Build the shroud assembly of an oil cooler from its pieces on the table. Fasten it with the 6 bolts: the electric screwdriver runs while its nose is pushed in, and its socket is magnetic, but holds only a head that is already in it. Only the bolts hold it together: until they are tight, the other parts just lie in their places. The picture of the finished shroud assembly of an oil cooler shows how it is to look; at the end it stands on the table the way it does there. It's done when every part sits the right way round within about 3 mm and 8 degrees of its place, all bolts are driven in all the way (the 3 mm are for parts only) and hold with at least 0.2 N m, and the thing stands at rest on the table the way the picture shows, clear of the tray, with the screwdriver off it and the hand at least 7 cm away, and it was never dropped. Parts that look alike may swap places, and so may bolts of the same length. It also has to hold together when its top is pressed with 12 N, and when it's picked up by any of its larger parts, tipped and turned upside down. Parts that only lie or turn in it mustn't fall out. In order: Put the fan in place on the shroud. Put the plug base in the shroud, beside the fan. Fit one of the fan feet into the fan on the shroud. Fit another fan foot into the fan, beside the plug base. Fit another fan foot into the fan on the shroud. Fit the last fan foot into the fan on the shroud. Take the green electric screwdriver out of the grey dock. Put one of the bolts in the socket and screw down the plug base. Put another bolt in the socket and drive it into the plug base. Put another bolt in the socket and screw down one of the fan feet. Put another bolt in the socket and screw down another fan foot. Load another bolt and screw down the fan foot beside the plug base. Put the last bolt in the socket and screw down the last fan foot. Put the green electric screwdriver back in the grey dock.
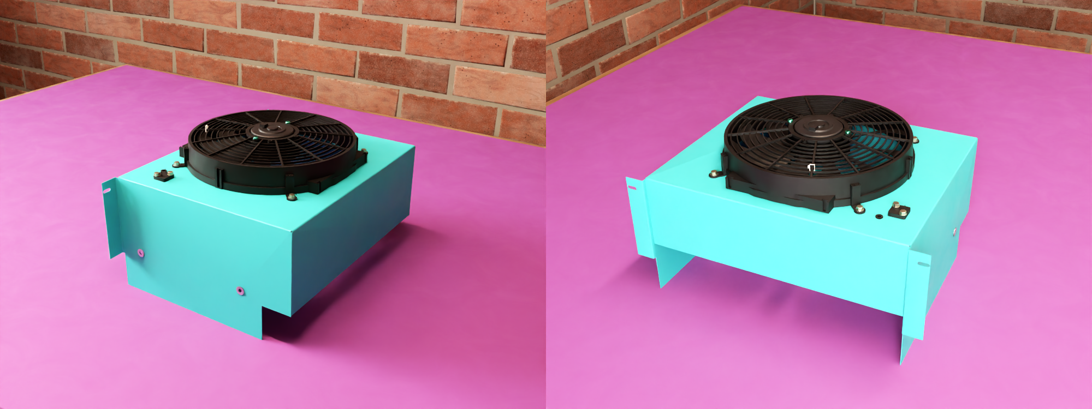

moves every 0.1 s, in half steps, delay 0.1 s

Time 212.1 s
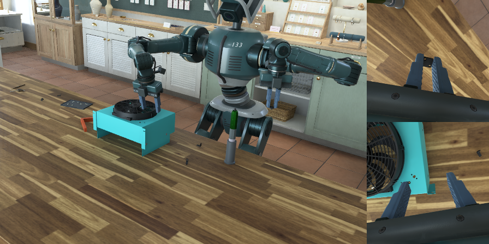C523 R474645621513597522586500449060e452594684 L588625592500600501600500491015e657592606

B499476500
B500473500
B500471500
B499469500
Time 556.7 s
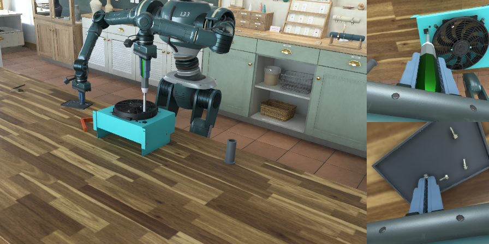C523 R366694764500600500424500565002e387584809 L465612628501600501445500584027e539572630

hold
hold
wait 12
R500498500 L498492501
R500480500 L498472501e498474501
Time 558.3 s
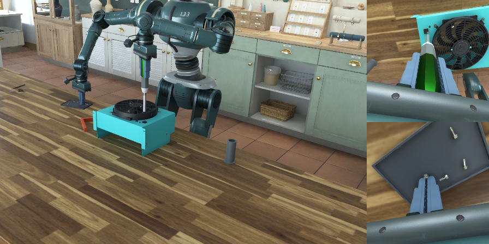C523 R365694764500600500424500565002e387584809 L465612628501600501445500584027e539572630

R504458494496496497500e505476515 L495452507e494456501
R522448472490482489500 L481446529e481444507
R542452449483466479500e504490513 L466452552
R552460428473456473500 L452464570
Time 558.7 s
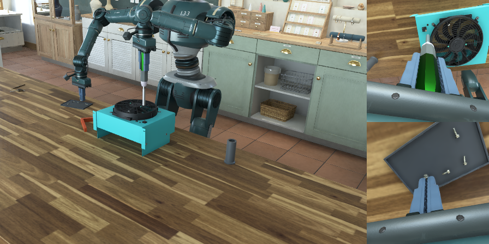C523 R368687761503600497420505560002e388580812 L463604631501600501445500584027e537564630

R560472417465450470500 L446486582
R565480415460450473500 L444500585
R565478419456450475500 L440498583
R562478418454452478500 L440498583
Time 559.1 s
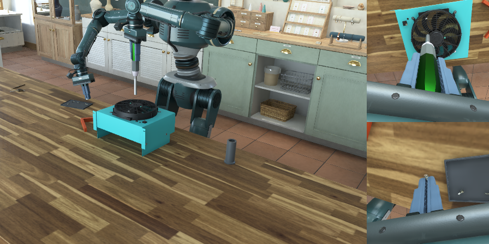C523 R380680744528594479409533525002e387581810 L452599648501600500445500584027e524560634

R562478417450454480500 L442500582
R563476416447456483500e491532469 L444500581
R564474417444460485500 L443500584e432490544
R565472419442464486500 L441500584
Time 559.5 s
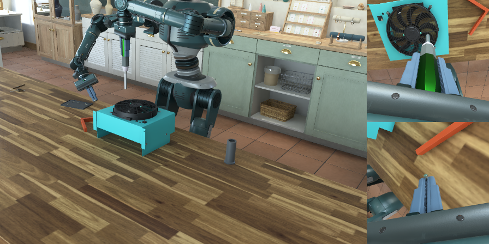C523 R394676725552576461415547477002e385588804 L439600666501600501445500584027e508558641

R565474419441466489500 L443506584
R565474419437470490500 L446524577
R562470421436474491500 L457542559
R559470425437480493500 L477566531
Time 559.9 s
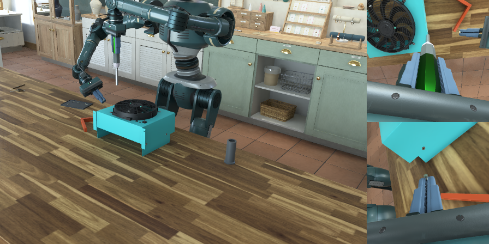C523 R409670706570550449430534438002e386599795 L426602684501600500445500584027e494558653

R552474433442486495500 L494576510
R539480448456490497500 L502566499
R525486465470494499500 L502544499
R511494486486498498500 L500520500
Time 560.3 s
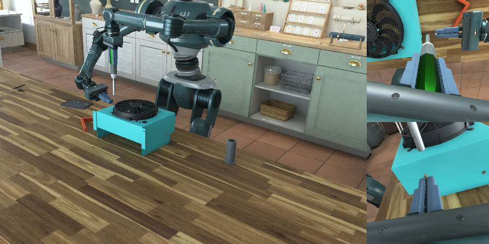C523 R420664691578523442440507421002e390612787 L423617688501600500445500584027e491565655

hold
R500500500
hold
hold
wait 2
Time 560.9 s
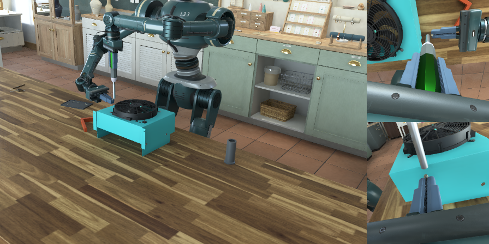C523 R421663689579519442440502420002e391614786 L423620688501600500445500584027e491566655

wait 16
L499500503
L494504505
L489504510
L487500511
L490498507
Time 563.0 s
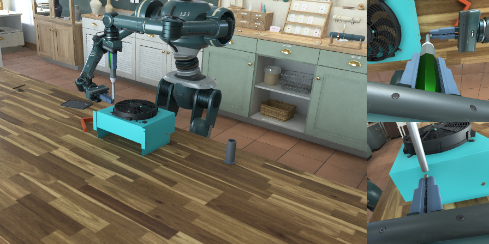C523 R421663689579519442440502420002e391614786 L422621689501600501445500584027e489567656

L495502503
L498504501
L497502499
L499500498
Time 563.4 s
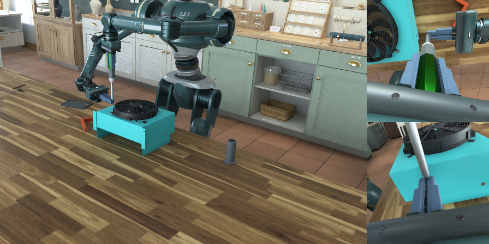C523 R421663689579519442440502420002e391614786 L421621690501600500445500584027e488567657

L502498499
L504498500
L504498503
hold
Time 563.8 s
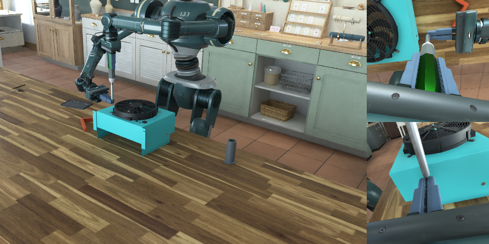C523 R421663689579519442440502420002e391614786 L421621690501600501445500584027e488567657

L499500503
L497498504
hold
L498498501
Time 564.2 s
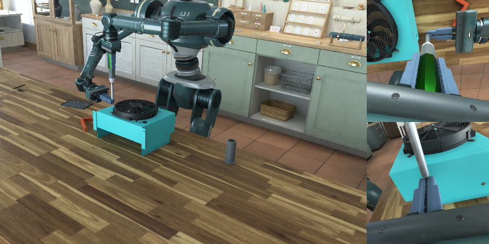C523 R421663690579519442440502420002e391614786 L421621690501600500445500584027e488567657

L497498499
L499498498
hold
L502498499
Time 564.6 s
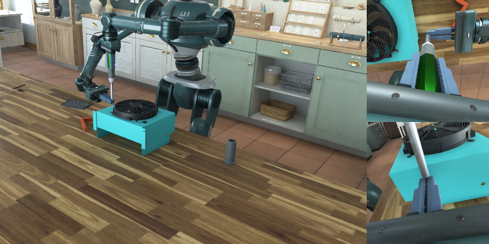C523 R421663689579519442440502420002e391614786 L420621690501600501445500584027e488567658

hold
hold
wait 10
L500502500500510500500
L503506501500526500500
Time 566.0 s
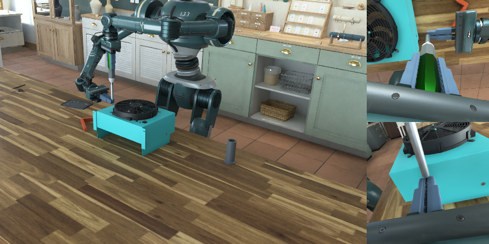C523 R421663689579519442440502420002e391614786 L421621690501600500445500584027e488567657

L503506501500534500500
L500504500500534500500
L500502500500534500500
L500502500500536500500
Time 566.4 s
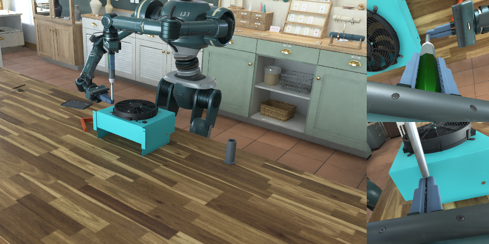C523 R421664690579520442440502420001e391614786 L421622690501600501465500594027e488568657

L500502500500536500500
L500502500500536500500
L500500500500536500500
L500502500500534500500
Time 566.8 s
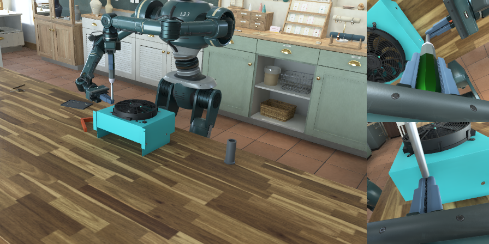C523 R421663690579519442440502420002e391614786 L421622690501600501492499600027e488568657

L500502500500534500500
L501502502500536500500
L501500502500536500500
L500500500500536500500
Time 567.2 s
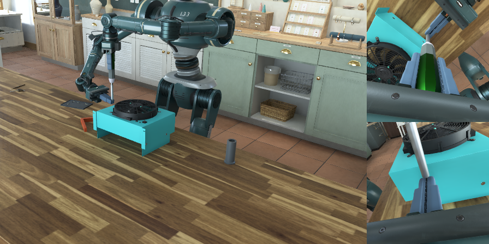C523 R421663689579519442440502420001e391614786 L421622691501600501519499598027e488568657

L500500500500534500500
L500502500500534500500
L500502500500536500500
L500500500500534500500
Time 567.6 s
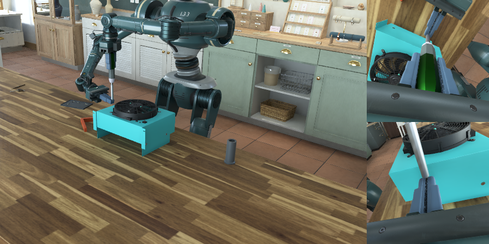C523 R421663689579519442440502420002e391614786 L421622691501600500545499590027e488568657

hold
L501500502500494500500
L500500500500486500500
hold
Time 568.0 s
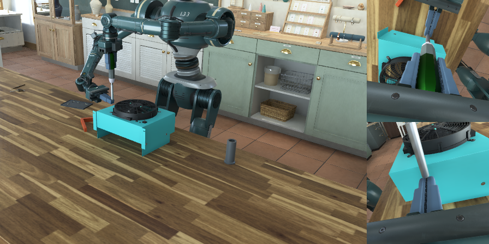C523 R421663689579519442440502420001e391614786 L421622691501600500555499583027e488568657

hold
hold
Le502492499
hold
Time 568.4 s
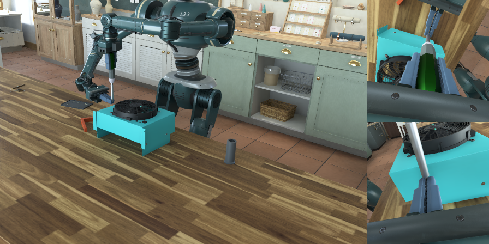C523 R421663689579519442440502420002e391614786 L421622691501600500553499585027e488568658

hold
hold
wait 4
L500500500500498500500
L500502500500494500500
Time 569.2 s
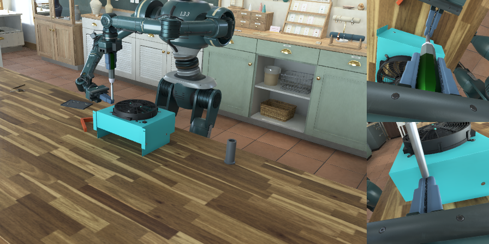C523 R421663689579519442440502420002e391614786 L421622691501600501552499585027e488567657

L500502500500486500500
L502502499500474500500
L504500498498466501500
L503500501498464501500
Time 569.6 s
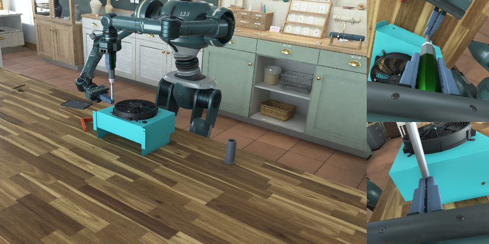C523 R421663690579519442440502420002e391614786 L421622691501600501539499592027e488567657

L501500502500464500500
L501502502500466500500
L499500503500466500500
L499500503500464500500
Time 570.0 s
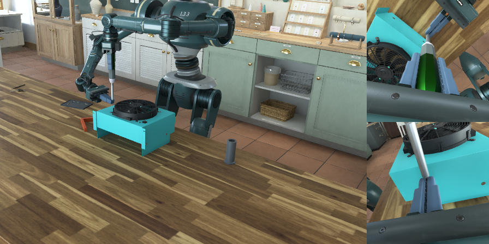C523 R421663690579519442440502420001e391614786 L421622691501600500513500599027e488566657

L498500501500464500500
L498502501502466499500
L497502499503466501500
L499500498501466502500
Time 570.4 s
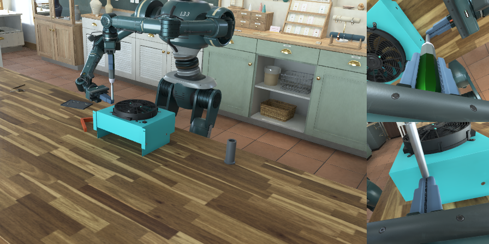C523 R421663690579519442440502420001e391614786 L420622690502600500486500599027e488566658

L501500497501464502500
L502500499500464500500
L502500499500466500500
L501502502500466500500
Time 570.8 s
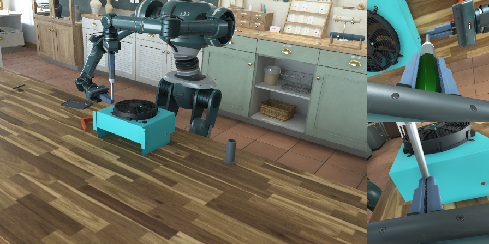C523 R421663689579519442440502420001e391614786 L421622690501600501460500592027e488566657

L501500502500474500500
L499500503500496500500
R500498500 L501500502500512500500
hold
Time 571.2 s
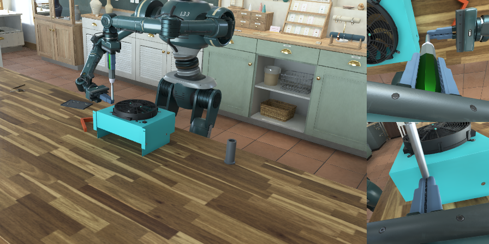C523 R421663690579519442440502420001e391614786 L421622690501600500450500586027e488566657

L500500500
hold
hold
hold
hold
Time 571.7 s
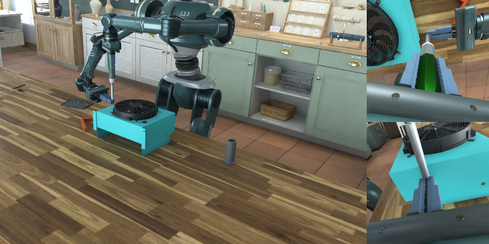C523 R421663690579519442440502420002e391614786 L421622690501600500452500588027e488566657

hold
hold
hold
hold
hold
hold
L500498500
L500494500
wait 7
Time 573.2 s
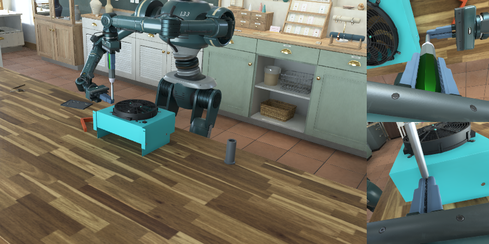C523 R421663689579519442440502420002e391614786 L421621690501600501452500588027e488565657

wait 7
L502494499
L504486498500498500500
L507482496500494500500
L512490492500488500500e511486490
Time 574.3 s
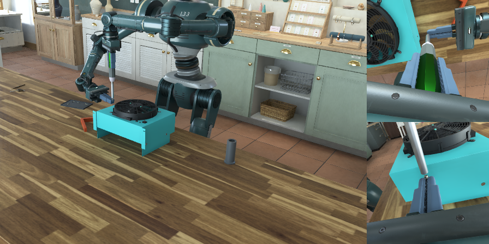C523 R421663689579519442440502420002e391614786 L421620690501600501451500587027e489565657

L513496489500488500500
R500500500
L502498499500498500500
hold
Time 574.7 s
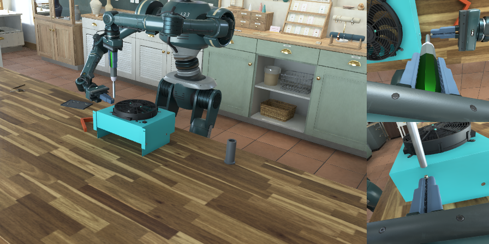C523 R421663689579519442440502420002e391614786 L423619688501600501445500584027e490563655

hold
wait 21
L496500502
L494502505
L491504509
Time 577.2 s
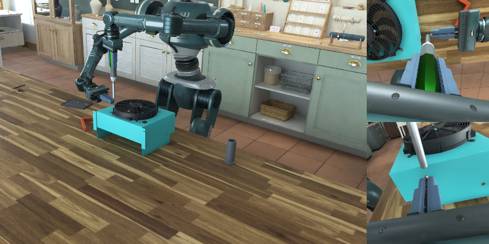C523 R421663690579519442440502420002e391614786 L423619689501600501445500584027e490563655

L491506509
L492508506
L496508502
L498506501
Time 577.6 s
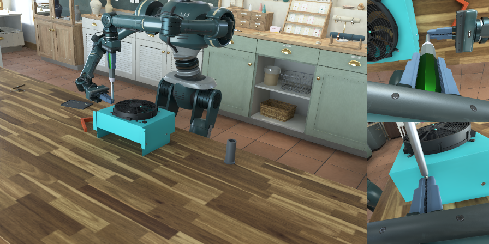C523 R421663690579519442440502420002e391614786 L421621690501600501445500584027e488564657

L500502500
R500498500
L502500499
L504500498
L503500501
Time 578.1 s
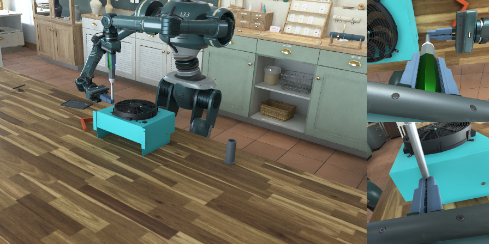C523 R421663690579519442440502420002e391614786 L421622690501600501445500584027e488565657

L502500504
L500498504
L500498504
L499500503
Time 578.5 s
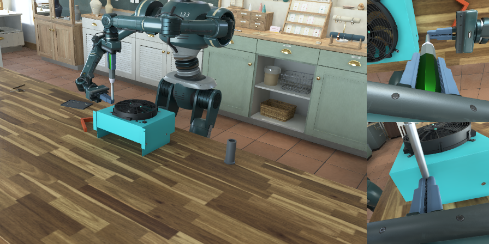C523 R421663690579519442440502420002e391614786 L421622690501600500445500584027e488564657

L498500501
L497500499
hold
L500500500
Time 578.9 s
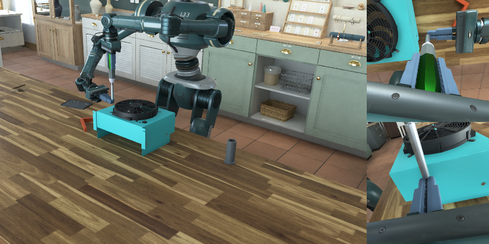C523 R421663690579519442440502420002e391614786 L421622690501600500445501584027e488564658

hold
hold
L501500502
hold
hold
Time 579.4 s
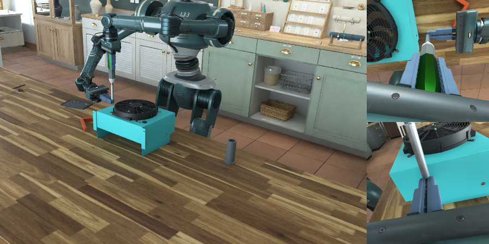C523 R421663690579519442440502420002e391614786 L421622690501600500445501584027e488564658

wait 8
L500500500502514499500
L500502500502528499500
L500502500501534502500
L501500502501536502500
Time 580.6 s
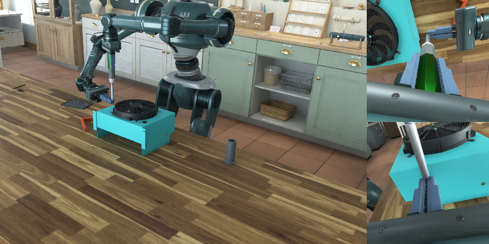C523 R421663690579519442440502420002e391614786 L421622690501600500454500589027e488565658

L500500500502536499500
L500500500502536499500
L500502500500534500500
L501500502500534500500
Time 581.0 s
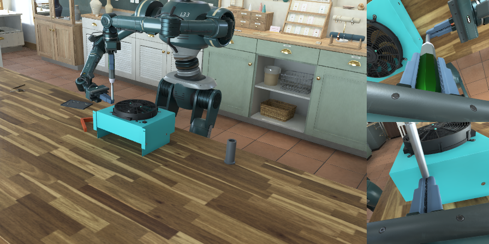C523 R421663690579519442440502420002e391614786 L421622690501600500480500598027e488565658

L501500502500536500500
L500500500500536500500
L500502500502534499500
L500500500502534499500
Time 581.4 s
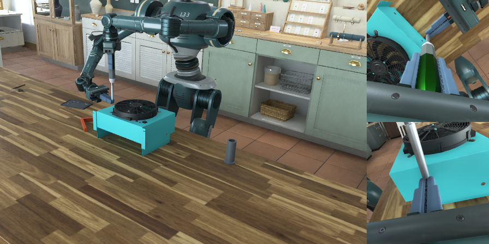C523 R421663690579519442440502420001e391614786 L421622691501600500507500600027e488565658

L501500502501534502500
L501500502501536502500
L500500500502536499500
L498500501502534499500
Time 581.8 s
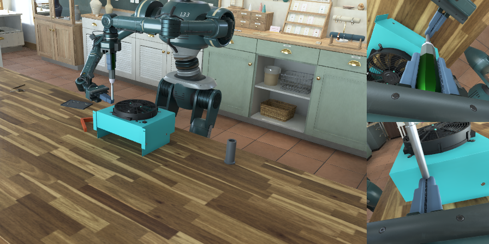C523 R421663690579519442440502420001e391614786 L421622691501600500533500594027e488566657

L501500502500534500500
L501500502500532500500
L500502500502514499500
L500502500502492499500
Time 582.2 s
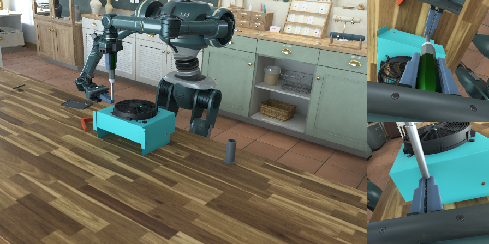C523 R421663690579519442440502420002e391614786 L421622691501600500557500582027e488566658

L500500500500488500500
hold
hold
hold
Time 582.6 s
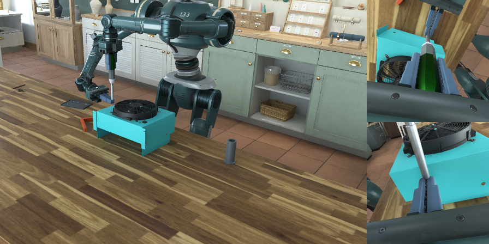C523 R421663690579519442440502420002e391614786 L421622691501600500553500585027e488566658

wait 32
R500500500500500500515
R500500500500500500509
hold
L500498500
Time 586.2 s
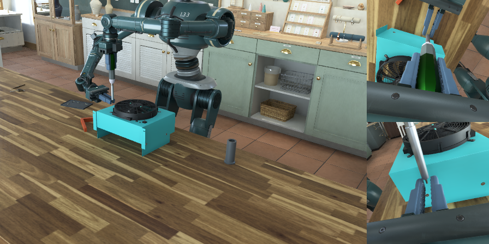C523 R421663689579519442440502420011e391614786 L421623691501600500553499585027e488566658

hold
L501496502
R497500504 L500494500
R494500505 L500488500
R489498510 L502482499
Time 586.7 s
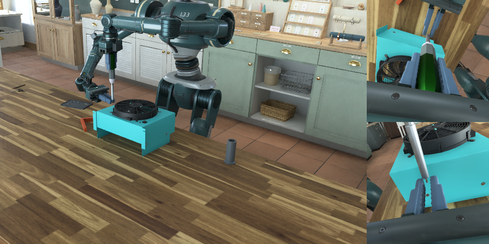C523 R421663690579519442440502420011e391614786 L421622691501600500553499585027e488566658

R477496518 L502476499
R466494526503500501500 L501468497500498500500
R455498540523506498500 L507454488500494500500
R447504555549512492500 L519442475500488500500
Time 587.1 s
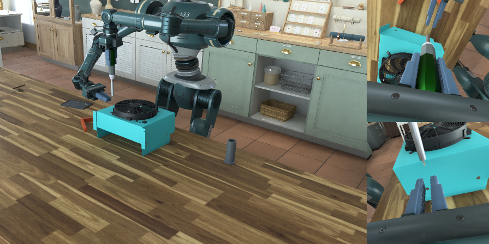C523 R415662694579521442440505420011e390612788 L421616690501600500552499585027e488563658

R450512562565518488500e479436535 L529440464500482500500
R457516563573524489500 L536448456500476500500
R461518561573528491500 L542462444500472500500
R459520562573534491500 L545478438500468500500
